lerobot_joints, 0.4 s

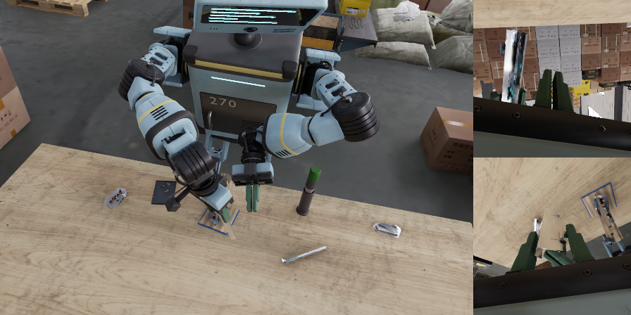R joints 128 -1 -113 50 137 -81 -104, 562 38 303, -20 26 -94, -55 -83 -12, 41. L joints 130 17 -127 131 28 -101 -64, 493 116 265, 92 16 -35, -6 96 29, 4. Torso joints 454. Base. Camera 1118 129 1007, -73 -8 -67, -18 98 8
{"right_j1.pos": 127.8, "right_j2.pos": -0.9, "right_j3.pos": -112.9, "right_j4.pos": 49.9, "right_j5.pos": 137.1, "right_j6.pos": -81.4, "right_j7.pos": -104.1, "right_grip.pos": 38, "left_j1.pos": 129.6, "left_j2.pos": 16.9, "left_j3.pos": -127.1, "left_j4.pos": 131.5, "left_j5.pos": 28.1, "left_j6.pos": -100.8, "left_j7.pos": -63.7, "left_grip.pos": 4, "t1.pos": 453.6, "forward.pos": 0.0, "left.pos": 0.0, "turn_left.pos": 0.0}

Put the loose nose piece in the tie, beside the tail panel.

{"right_j1.pos": 133.1, "right_j2.pos": 5.0, "right_j3.pos": -113.6, "right_j4.pos": 68.0, "right_j5.pos": 134.1, "right_j6.pos": -76.1, "right_j7.pos": -98.7, "right_grip.pos": 30, "left_j1.pos": 136.0, "left_j2.pos": 39.9, "left_j3.pos": -126.4, "left_j4.pos": 136.3, "left_j5.pos": 38.0, "left_j6.pos": -80.9, "left_j7.pos": -80.4, "left_grip.pos": 6, "t1.pos": 453.2, "forward.pos": 0.0, "left.pos": 0.0, "turn_left.pos": 0.0}
